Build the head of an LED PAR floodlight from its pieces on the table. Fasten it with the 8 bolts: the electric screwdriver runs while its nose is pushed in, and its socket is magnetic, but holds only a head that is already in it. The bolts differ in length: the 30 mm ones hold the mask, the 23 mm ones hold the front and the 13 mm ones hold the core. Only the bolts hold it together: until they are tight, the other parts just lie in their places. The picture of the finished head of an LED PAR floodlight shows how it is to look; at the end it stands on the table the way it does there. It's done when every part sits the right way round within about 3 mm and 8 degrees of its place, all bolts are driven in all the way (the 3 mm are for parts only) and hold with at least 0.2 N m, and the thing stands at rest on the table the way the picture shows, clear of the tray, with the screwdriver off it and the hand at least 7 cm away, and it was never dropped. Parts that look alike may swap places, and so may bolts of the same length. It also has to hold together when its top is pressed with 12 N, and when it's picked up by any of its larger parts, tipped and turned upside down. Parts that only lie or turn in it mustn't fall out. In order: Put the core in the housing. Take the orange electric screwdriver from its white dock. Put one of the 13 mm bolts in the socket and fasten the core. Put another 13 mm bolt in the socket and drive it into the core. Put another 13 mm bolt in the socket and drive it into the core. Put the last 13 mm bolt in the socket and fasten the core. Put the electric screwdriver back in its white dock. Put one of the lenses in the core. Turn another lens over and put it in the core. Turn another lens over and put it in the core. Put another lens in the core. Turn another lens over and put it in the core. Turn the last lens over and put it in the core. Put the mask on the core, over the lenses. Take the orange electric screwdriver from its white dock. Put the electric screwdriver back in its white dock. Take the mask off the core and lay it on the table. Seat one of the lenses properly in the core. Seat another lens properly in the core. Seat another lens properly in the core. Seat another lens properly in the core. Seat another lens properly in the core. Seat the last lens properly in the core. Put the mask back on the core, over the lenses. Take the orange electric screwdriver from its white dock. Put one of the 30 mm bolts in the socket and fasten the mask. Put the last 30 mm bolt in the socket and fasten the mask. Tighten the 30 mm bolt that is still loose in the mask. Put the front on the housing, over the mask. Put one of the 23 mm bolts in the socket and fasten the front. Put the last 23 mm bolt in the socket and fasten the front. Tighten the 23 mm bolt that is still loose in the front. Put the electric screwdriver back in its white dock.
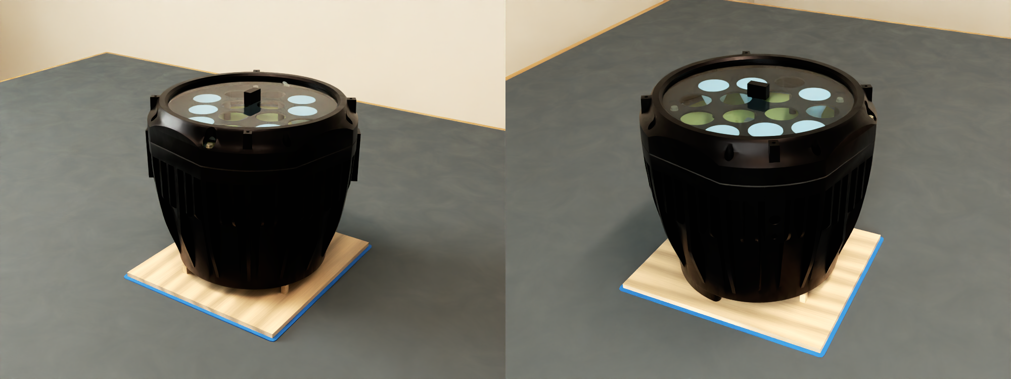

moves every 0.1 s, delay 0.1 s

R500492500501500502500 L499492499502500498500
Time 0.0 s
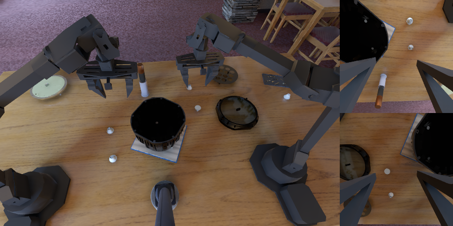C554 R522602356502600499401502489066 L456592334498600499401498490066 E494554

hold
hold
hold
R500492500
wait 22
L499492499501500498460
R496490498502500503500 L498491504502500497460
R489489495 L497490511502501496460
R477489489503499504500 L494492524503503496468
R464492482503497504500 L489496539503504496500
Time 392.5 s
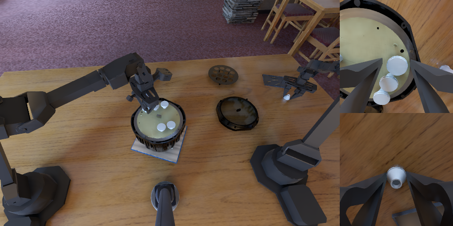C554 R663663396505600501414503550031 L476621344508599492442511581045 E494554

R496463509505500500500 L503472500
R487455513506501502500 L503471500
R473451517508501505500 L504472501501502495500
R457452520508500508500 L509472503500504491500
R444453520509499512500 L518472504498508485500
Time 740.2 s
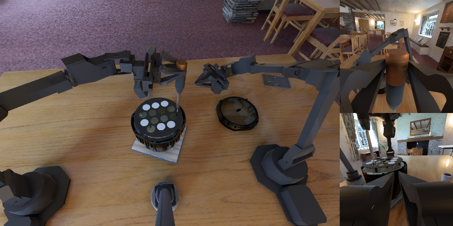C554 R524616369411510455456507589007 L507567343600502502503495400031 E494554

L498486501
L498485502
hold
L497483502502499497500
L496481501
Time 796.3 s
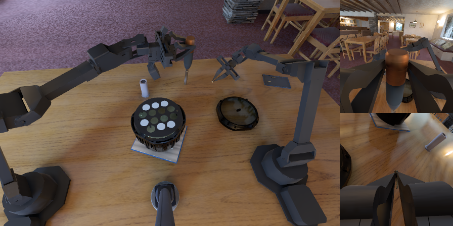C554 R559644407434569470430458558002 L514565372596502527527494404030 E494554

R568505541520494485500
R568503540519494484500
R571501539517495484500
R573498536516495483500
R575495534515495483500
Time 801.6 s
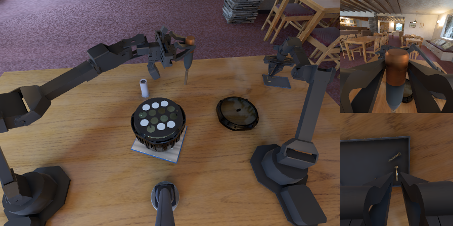C554 R650656436505600501403504524009 L514565372596502527527494404030 E494554

hold
hold
hold
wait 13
R503471506506500498503
R505467506
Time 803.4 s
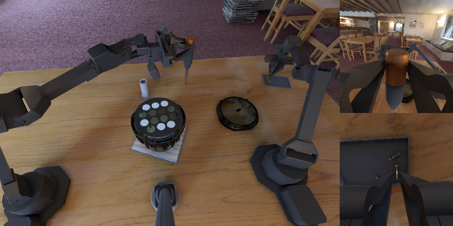C554 R650655436505600501403504524010 L514565372596502527527494404030 E494554

R507464505
R508466504506501499500
R509474503
R508487503505502499500
R505497503504501499500
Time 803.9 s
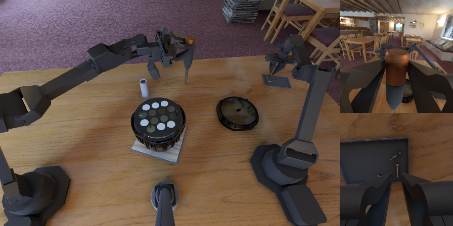C554 R651653436504600501403504524012 L514565372596502527527494404030 E494554

R499503503
R496504503
R495502504
R495497504
hold
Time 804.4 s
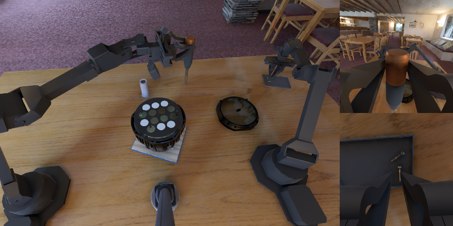C554 R652658435505600502403504525012 L514565372596502527527494404030 E494554

R497491504502499500500
hold
R498489504
hold
hold
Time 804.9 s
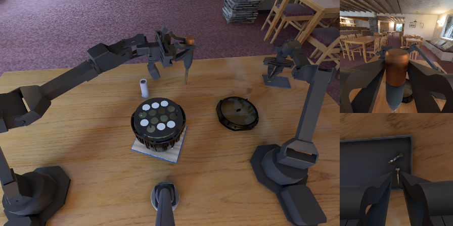C554 R651659435504600501403504525012 L514565372596502527527494404030 E494554

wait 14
R499489506
R499489508
R499490509
R499492510
R498494508
R497496507
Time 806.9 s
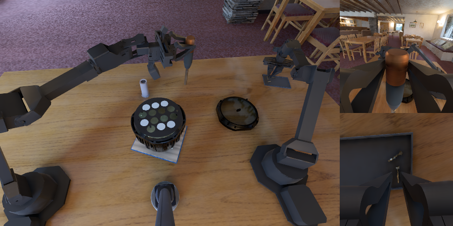C554 R651660436504600501403504525012 L514565372596502527527494404030 E494554

R497498505
R496501504
R496502502
R497499503
R497495503
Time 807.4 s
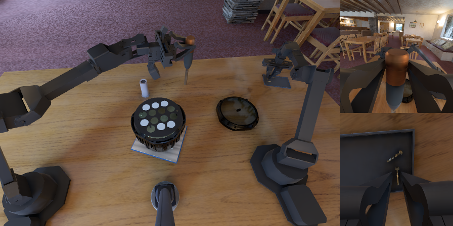C554 R651663436504600502403504525012 L514565372596502527527494404030 E494554

R497491504
R497490504502500499488
hold
hold
hold
hold
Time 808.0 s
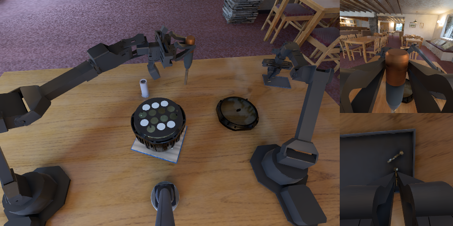C554 R651663436505600502403504525002 L514565372596502527527495404030 E494554

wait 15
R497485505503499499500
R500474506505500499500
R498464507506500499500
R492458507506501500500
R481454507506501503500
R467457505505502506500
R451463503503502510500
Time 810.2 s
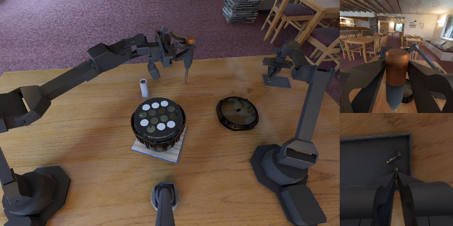C554 R649659436502600502404502527002 L514565372596502527527495404030 E494554

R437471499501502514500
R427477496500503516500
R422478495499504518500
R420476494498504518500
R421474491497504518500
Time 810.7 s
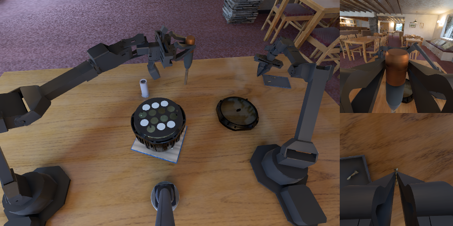C554 R625656434483598498407484532002 L514565372596502527527495404030 E494554

R422473487496504518500
R423472482495505518500
R423471479494505518500
R424470477493505518500
R425469475492505517500
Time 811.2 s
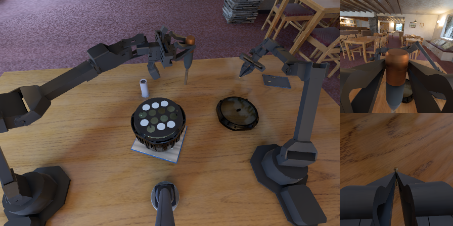C554 R595654427459591488415467542002 L514565372596502527527495404030 E494554

R427466472491505517500
R431464470490505517500
R436465469490505516500
R440465468489505515500
R440464465488505515500
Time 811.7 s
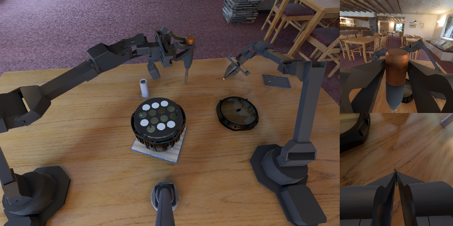C554 R571649417442578478426460553002 L514565372596502527527495404030 E494554

R438461462486505515500
R438459459484504516500
R439457457483504516500
R442457454481504516500
R443458451479505515500
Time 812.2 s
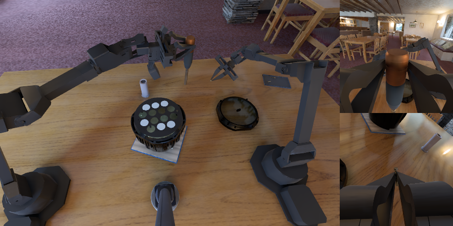C554 R546639400425557465439463570002 L514565372596502527527495404030 E494554

R444462448477505515500
R445466447475505514500
R447471446473506513500
R450475448472506512500
R454477451473507510500
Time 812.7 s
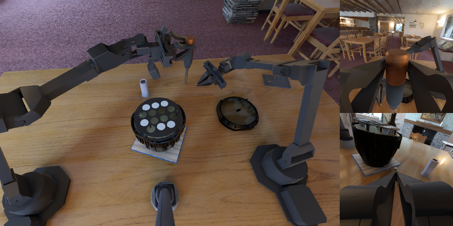C554 R525632380415529455450483585002 L514565372596502527527495404030 E494554

R460476458478506508500
R467474468485505506500
R477472478492503505500
R487472488497502504500
R494473495
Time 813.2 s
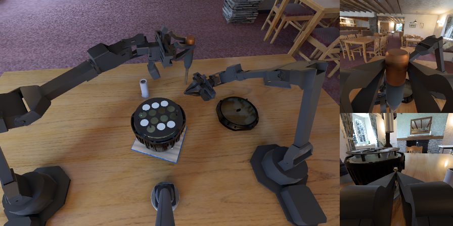C554 R512628366411510455456504589002 L514565372596502527527495404030 E494554

R498476498
R499479499
R499482499502501502500
hold
hold
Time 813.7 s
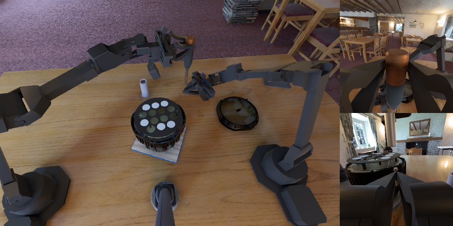C554 R511625365411509456456504590002 L514565372596502527527495404030 E494554

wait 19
R499484499
R501479500
R503472502
R504467502
R505465503
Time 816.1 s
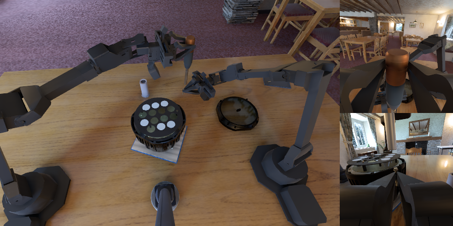C554 R511623365411510456457506590002 L514565372596502527527495404030 E494554

R504467504
R504470504
R503474504
R502475503
hold
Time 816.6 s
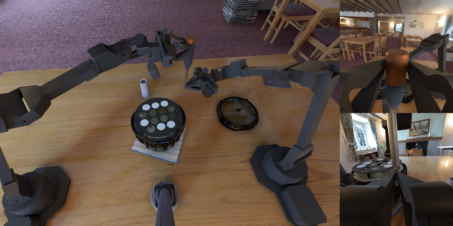C554 R513617365411509456457506590002 L514565372596502527527495404030 E494554

hold
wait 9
R500482502
R498481501
R496479499
R495478498 L495477495
